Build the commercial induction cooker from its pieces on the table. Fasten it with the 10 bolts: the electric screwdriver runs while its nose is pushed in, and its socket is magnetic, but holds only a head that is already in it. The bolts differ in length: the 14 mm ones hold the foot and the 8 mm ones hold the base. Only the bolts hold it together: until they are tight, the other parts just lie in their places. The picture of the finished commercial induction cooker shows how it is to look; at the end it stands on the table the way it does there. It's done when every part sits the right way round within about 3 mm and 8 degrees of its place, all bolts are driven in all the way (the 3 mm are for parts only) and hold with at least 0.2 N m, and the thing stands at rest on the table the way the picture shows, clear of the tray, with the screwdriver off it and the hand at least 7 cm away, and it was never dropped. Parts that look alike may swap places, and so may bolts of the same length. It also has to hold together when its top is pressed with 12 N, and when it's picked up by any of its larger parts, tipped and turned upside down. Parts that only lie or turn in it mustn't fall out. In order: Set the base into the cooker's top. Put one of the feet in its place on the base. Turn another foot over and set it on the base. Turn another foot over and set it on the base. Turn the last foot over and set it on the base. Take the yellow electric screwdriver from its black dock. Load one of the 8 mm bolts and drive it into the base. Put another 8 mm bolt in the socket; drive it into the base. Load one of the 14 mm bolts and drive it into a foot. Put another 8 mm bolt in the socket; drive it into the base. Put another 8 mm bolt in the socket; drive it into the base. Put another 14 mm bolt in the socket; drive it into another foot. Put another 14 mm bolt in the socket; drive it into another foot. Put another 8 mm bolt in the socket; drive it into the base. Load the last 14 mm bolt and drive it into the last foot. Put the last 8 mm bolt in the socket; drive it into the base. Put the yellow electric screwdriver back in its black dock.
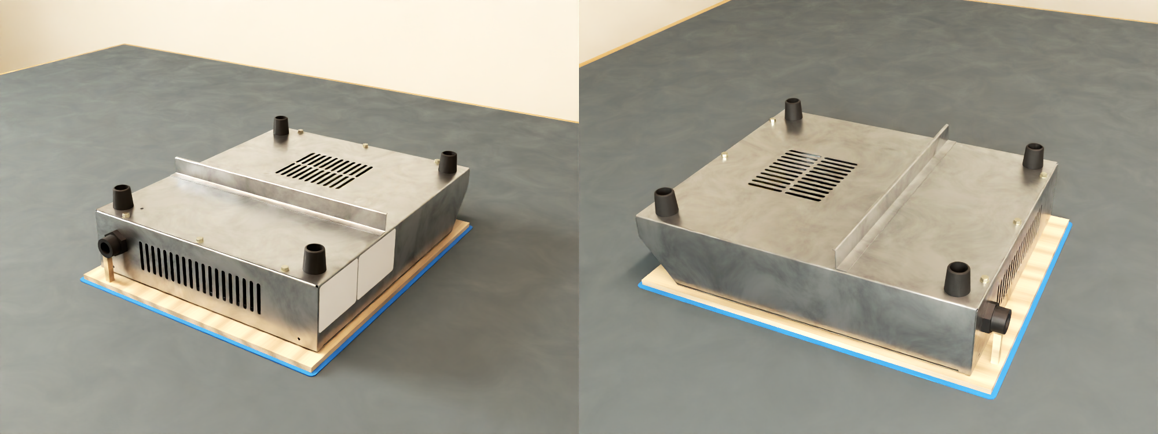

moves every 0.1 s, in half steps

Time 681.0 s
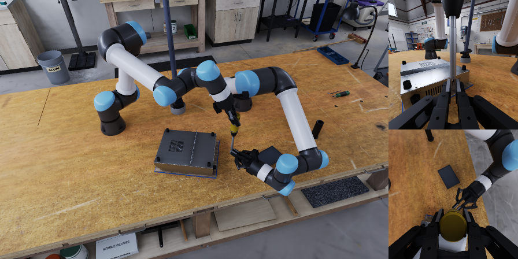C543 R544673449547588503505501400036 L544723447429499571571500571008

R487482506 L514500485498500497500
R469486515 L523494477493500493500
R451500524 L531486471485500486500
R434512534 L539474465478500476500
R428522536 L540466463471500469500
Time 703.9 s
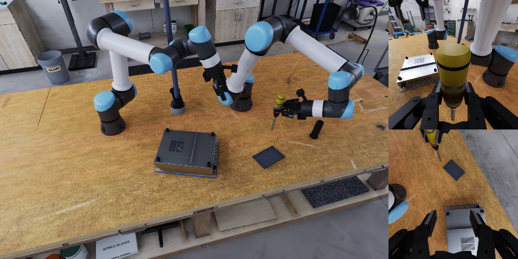C543 R530657474540591492478501403062 L599680481417531547549500587035

R404522474501500509500 L596498536
R404522474502500510500 L597500537
R404522474502500510500 L597500537503504500500
R402522475500502510500 L597500535
R404520477500502510500 L598500532
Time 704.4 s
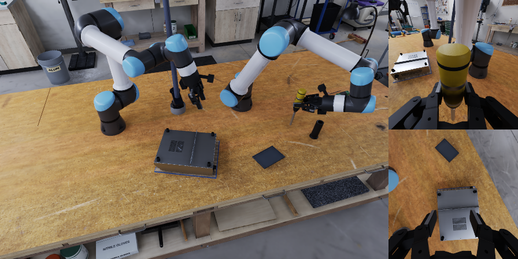C543 R503663468533594493477501403062 L626680490418531548550500587035

R402520475502500510500 L599500526500502500500
R401522474502500510500 L599502523
R402522475501500509500 L600504521500504500500
R401520477501500509500 L600504521
R401520474502500510500 L591504519
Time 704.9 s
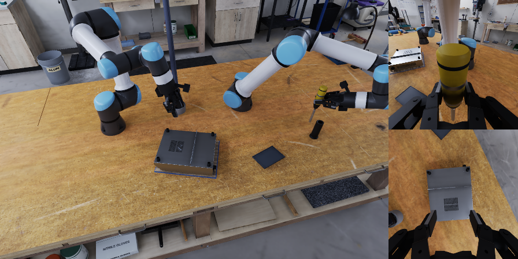C543 R476669462527596495477501403062 L654681496419532549551500586035

R403520473501500512500 L580506517501502502500
R403520473501500512500 L557508512
R402520471501500509500 L535510508
R403522465501500509500 L517506503
R406522460501502512500 L506502501
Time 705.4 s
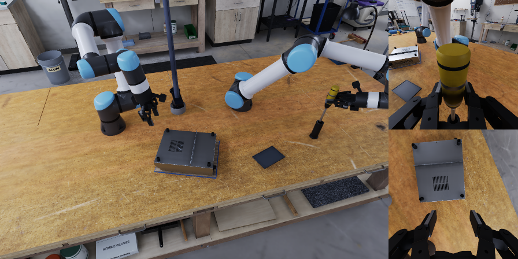C543 R449675454520598496478501403062 L668683499419531549552500586035

R408522452501502512500
R411522445502500510500
R412520444502500510500
R412520444501500509500
R412518447500500510500
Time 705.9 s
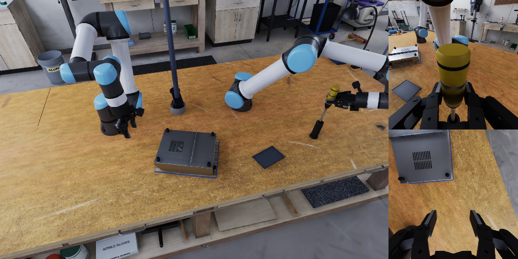C543 R425680441513599498477501403062 L668683499419531550552500585035

R411518453500500510500
R407518465501500509500
R404518477501500509500
R397518489501500509500
R398516501501500509500
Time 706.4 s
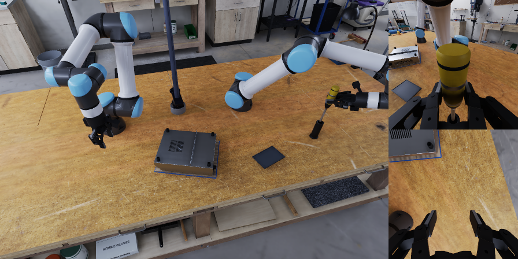C543 R399685433506600499477501403062 L668683499419531550552500585035

R403518512501500509500
R413516519500500507500
R429512520500500507500
R450508516
R471504508501500504500
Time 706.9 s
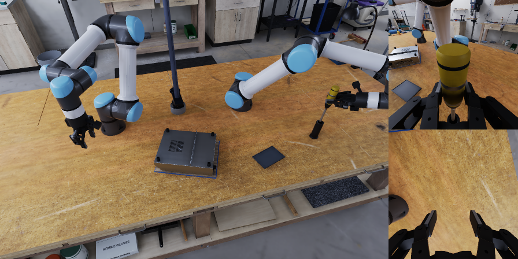C543 R379689438502600500477500403062 L668683499419531549552500585035

R488500504
R496500501
hold
hold
hold
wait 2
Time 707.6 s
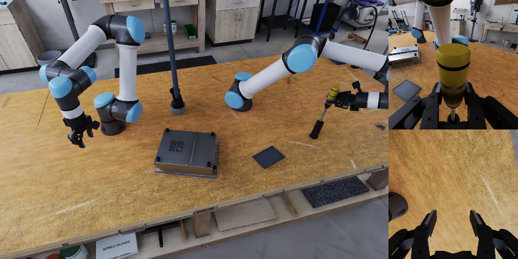C543 R377690438500600500477500403062 L668683499419531550552500585035

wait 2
L500500500
L500506500
L500514500
L500522500
L502530499
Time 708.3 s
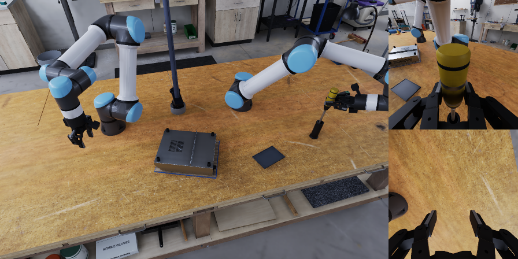C543 R377690438500600500477500403062 L668687499419531550552500585035

L502540499
L500548500
L498552501
L500556500
L500556500
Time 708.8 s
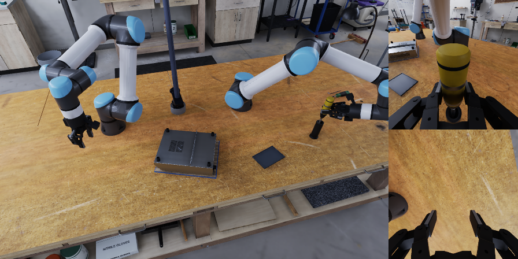C543 R377690438500600500477500403062 L668701499419530550552500585035

L500554500
L500544500
L502532499
L502522499
L502522499
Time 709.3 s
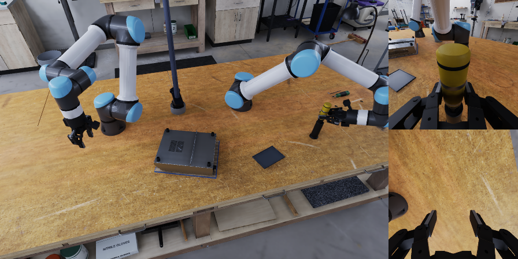C543 R377690438500600500477500403062 L668709499418529550552500585035

L502526499
L500528500
hold
hold
L500528500498500497527
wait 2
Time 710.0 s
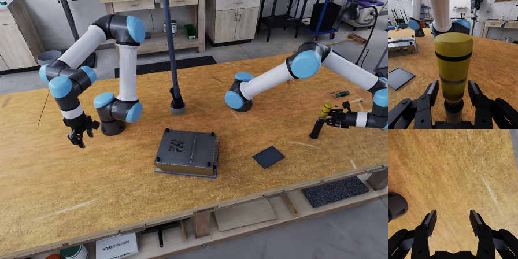C543 R377690438500600500477500403062 L668713499418529550552501585064

L500498500
hold
hold
hold
hold
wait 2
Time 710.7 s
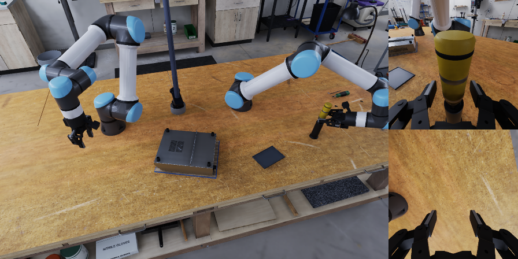C543 R377690438500600500477500403062 L668713499419530550552500585062

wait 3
L502500499
L505498497
L511496495
L519492489
L529488482
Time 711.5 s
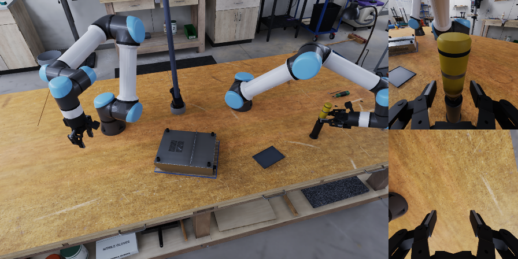C543 R377690438500600500477500403062 L671711497419531550552500585062

L537484476
L545478474
L551472469
L556464468
L554462469
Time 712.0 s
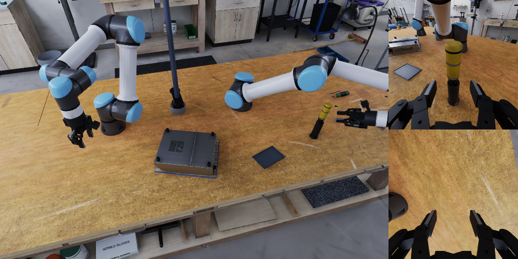C543 R377690438500600500477500403062 L685703489419532549552500585062

L542470476
L527480483
L514488492
L505496497
hold
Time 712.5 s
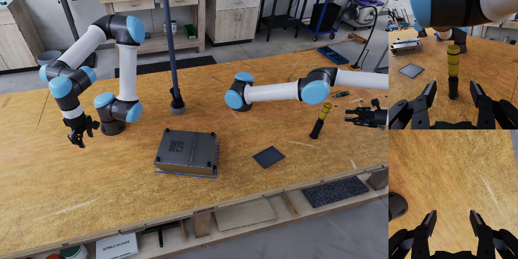C543 R377690438500600500477500403062 L690699485419531549552500585062

L500500500
hold
hold
hold
hold
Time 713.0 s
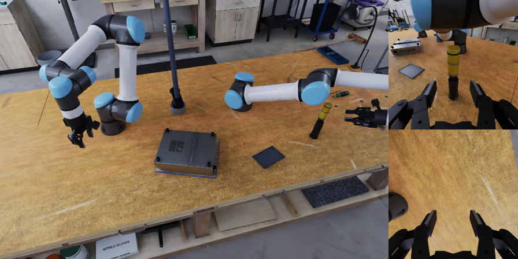C543 R377690438500600500477500403062 L690699485419530550552500585062

hold
hold
hold
hold
hold
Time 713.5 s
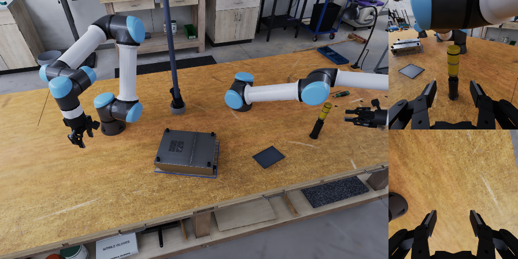C543 R377690438500600500477500403062 L690699485419530550552500585062

done
